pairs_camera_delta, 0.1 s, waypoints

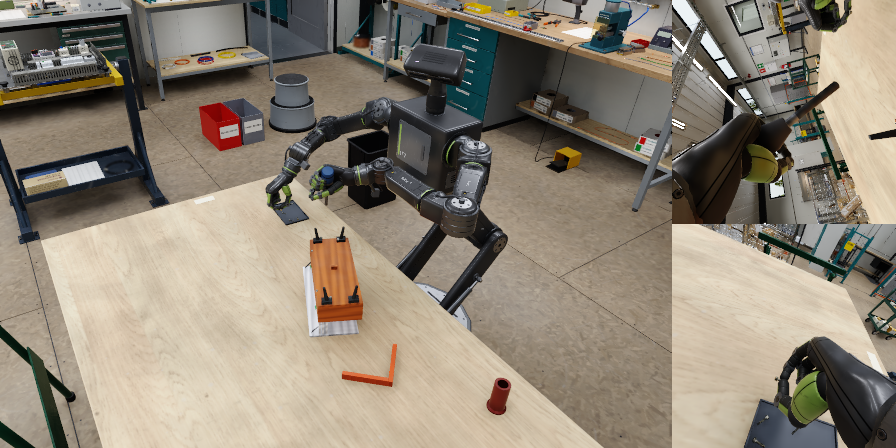R -205 -49 1921, 8 94 32, -91 20 -36, 0, tips 18 39 106, 20 52 108, 6 45 63, -10 43 56, -22 41 51. L -68 -83 1569, -72 64 -28, 68 55 -48, 0, tips 16 -43 124, 17 -53 123, 6 -42 79, -10 -38 75, -23 -36 73. Base. Camera 1103, 2 -83 -56

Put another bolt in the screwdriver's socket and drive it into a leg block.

R: position x=+16 y=+7 z=-18 rotation rx=-20.1 ry=-0.9 rz=-14.5 thumb thumb_x=+0 thumb_y=+4 thumb_z=-2 index index_x=+1 index_y=-5 index_z=-3 middle middle_x=+0 middle_y=+0 middle_z=+0 ring ring_x=+0 ring_y=+0 ring_z=+0 little little_x=+1 little_y=+0 little_z=+0 | L: position x=-7 y=-26 z=+45 rotation rx=-0.7 ry=-9.2 rz=+1.1 thumb thumb_x=+2 thumb_y=-14 thumb_z=-5 index index_x=+2 index_y=+12 index_z=-5 middle middle_x=+0 middle_y=-2 middle_z=-6 ring ring_x=+0 ring_y=-2 ring_z=-9 little little_x=+2 little_y=-2 little_z=-13 | base forward=+0 left=-1 turn_left=+0.0
